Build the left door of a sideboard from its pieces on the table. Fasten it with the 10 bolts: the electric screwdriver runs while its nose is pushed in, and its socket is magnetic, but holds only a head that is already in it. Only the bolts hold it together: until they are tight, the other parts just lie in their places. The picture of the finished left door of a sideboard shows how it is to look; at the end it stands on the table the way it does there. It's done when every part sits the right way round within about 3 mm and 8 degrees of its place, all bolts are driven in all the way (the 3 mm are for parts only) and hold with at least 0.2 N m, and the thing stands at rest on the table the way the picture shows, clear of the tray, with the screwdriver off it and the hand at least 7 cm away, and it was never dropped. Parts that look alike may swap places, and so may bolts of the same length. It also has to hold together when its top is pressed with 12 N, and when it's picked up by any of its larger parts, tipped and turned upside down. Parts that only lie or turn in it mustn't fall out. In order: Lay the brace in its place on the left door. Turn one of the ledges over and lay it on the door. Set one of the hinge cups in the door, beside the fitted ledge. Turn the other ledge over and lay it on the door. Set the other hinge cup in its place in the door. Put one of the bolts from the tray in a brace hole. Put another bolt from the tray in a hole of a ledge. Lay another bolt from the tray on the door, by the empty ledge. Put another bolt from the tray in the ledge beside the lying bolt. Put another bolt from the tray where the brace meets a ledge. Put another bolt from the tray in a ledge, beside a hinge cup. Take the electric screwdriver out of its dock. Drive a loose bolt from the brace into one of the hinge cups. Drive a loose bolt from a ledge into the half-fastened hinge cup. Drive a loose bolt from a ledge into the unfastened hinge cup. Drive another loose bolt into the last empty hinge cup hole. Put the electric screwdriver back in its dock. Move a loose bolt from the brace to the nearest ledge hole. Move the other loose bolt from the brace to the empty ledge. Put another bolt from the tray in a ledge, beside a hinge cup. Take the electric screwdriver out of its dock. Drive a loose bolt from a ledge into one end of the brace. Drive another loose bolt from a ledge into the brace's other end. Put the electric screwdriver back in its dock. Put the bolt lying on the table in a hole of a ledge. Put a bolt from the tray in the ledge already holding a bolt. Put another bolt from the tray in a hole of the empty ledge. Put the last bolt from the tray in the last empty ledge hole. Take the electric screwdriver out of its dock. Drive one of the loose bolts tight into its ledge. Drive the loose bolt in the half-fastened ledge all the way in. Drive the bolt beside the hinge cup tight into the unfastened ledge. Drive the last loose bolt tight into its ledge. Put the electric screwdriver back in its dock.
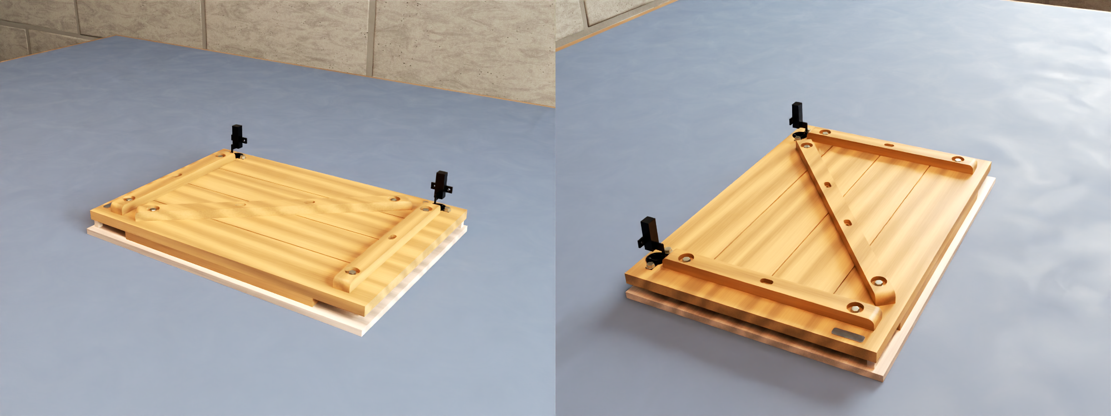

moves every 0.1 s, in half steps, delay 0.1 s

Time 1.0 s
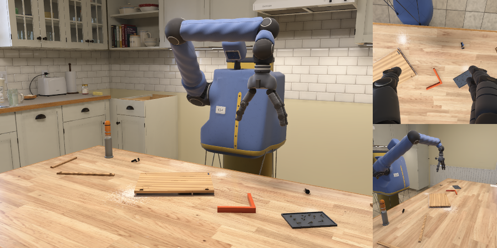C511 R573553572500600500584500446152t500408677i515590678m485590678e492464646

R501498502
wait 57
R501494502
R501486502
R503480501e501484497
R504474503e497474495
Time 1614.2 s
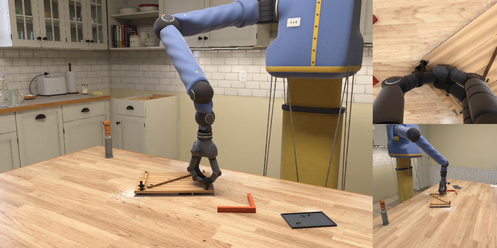C511 R519617569500600500423500563000t500490659i515505660m485508661e481460644

Rt500496500i500504500m500504500
Rt500493500i500510500m500508500
hold
hold
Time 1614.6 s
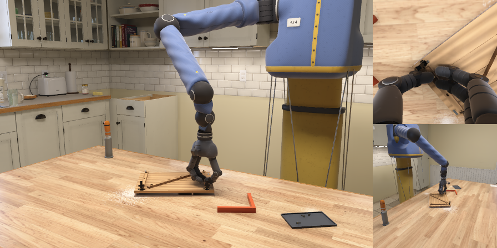C511 R519617569500600500423500563003t500486659i515510660m485512661e481460644

hold
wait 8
R503496501
R503484501
R504472503
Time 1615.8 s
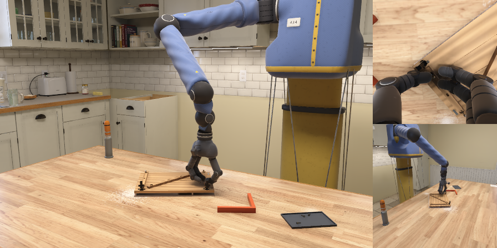C511 R519617569500600500423500563012t500482659i515516660m485517661e481460644

R511466513
R520468523
R524476526
R522486523
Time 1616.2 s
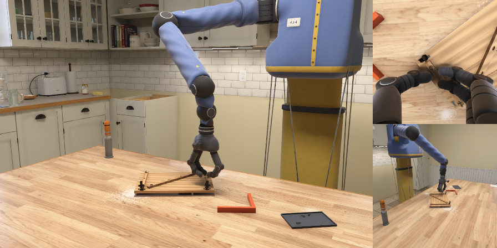C511 R520612571499600500423500563012t500482659i515516660m485517661e479457646

R516494514
hold
hold
hold
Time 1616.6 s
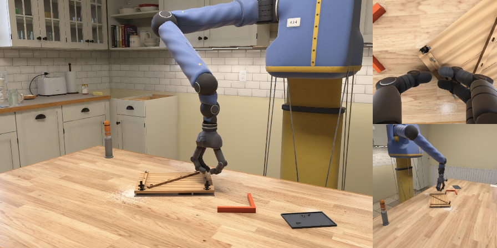C511 R524609575499600500423500563012t500482659i515516660m485517661e478456648

hold
hold
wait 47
B500499498
B501493490
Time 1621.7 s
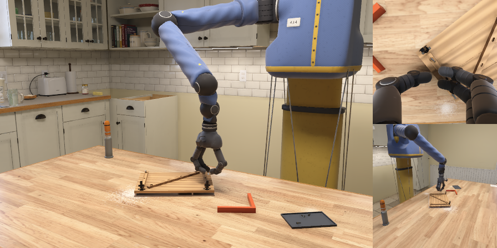C511 R524609575500600500423500563012t500482659i515516660m485517661e478456648

B503484479
B505476468
B506468457
B506462447
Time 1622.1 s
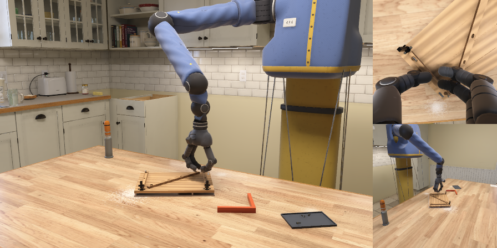C511 R511609586499600500427499568012t500482659i515516660m485517661e470456662

R501496502 B507458442
B507456439
B507456440
B507457442
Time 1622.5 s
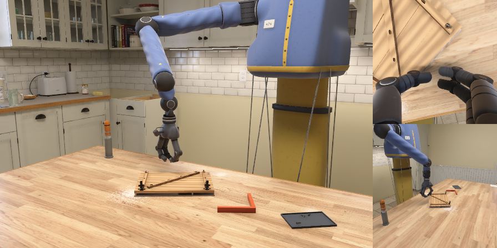C511 R478609622500600500439500580012t500482659i515516660m485517661e451456703

B506462447
B505468455
B504474466
B503483477
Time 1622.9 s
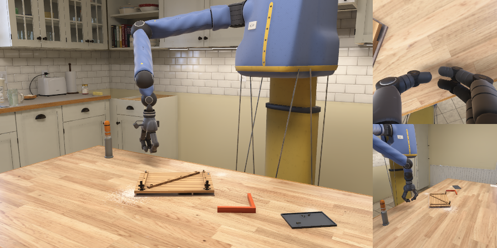C511 R456609656500600500452500587012t500482659i515516660m485517661e440456743

B502493490
hold
hold
hold
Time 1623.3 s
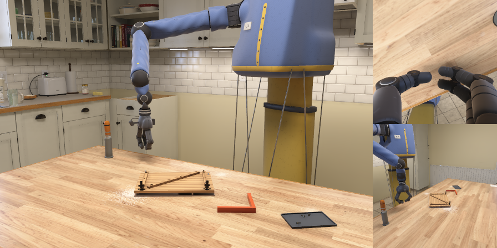C511 R449609669500600500457500590012t500482659i515516660m485517661e438456754

hold
hold
hold
hold
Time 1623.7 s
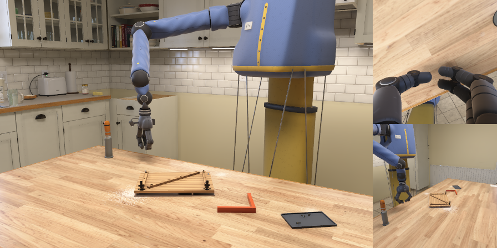C511 R449609669500600500457500590012t500482659i515516660m485517661e438456755

hold
hold
hold
hold
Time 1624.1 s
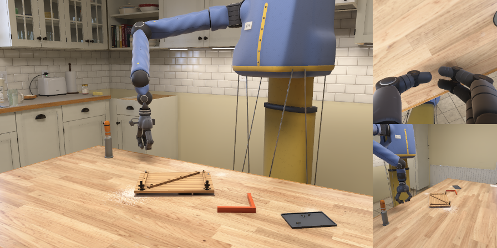C511 R449609669500600500456500590012t500482659i515516660m485517661e438456754

hold
hold
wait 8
R503494500
R503480500
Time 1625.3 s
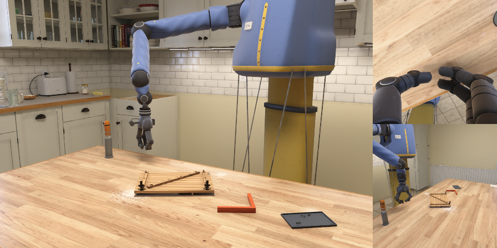C511 R449609669500600500456500590012t500482659i515516660m485517661e438456754

R500464500
R496454502500502500500
R493450505500508500500
R493454505500528500500
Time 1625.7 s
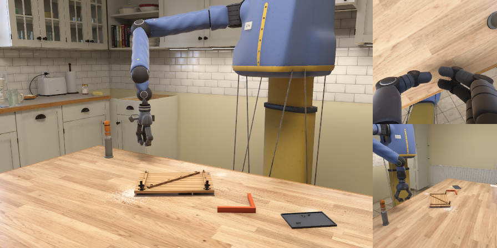C511 R448603669499600500457500590012t500482659i515516660m485517661e438452756

R493456505500548500500
R489450504500560500500
R485444506501566498500e500484523
R483438505501566498500
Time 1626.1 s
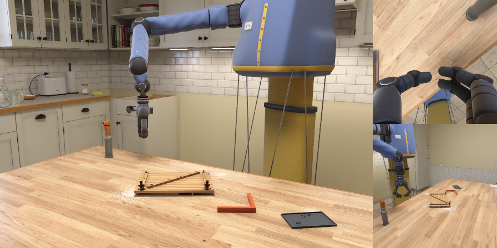C511 R446594670499600500482500598012t500482659i515516660m485517661e438449763

R482434503502566501500
R482432506502568501500
R482430506500568500500
R481434511501566498500e501478524
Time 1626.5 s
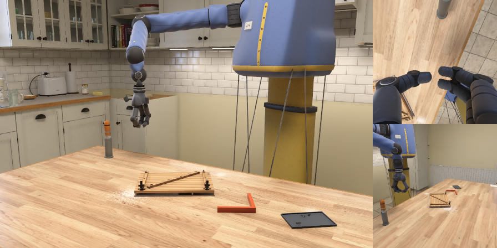C511 R442581671499600500533500595012t500482659i515516660m485517661e438445769

R480440512501566498500
R476448511500566500500
R473456511502566501500
R463458514503566500500e502488517
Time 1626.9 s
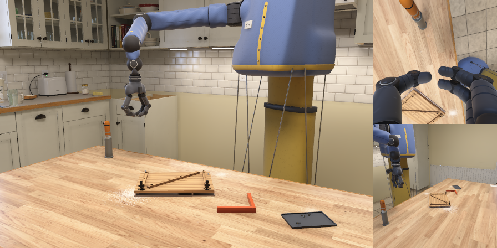C511 R436566674500600500579500561012t500482659i515516660m485517661e438440775

R455464518500566500500e501482518
R450472524500568500500e502468517
R447480527500566500500
R444486524500566500500e501494514
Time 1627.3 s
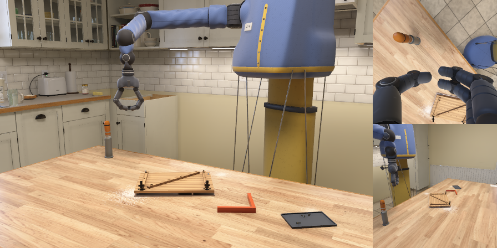C511 R426559679500600500599500514012t500482659i515516660m485517661e439436779

R449504525503566500500
R447500519502566501500
R445502517499566502500
R440510523499566502500
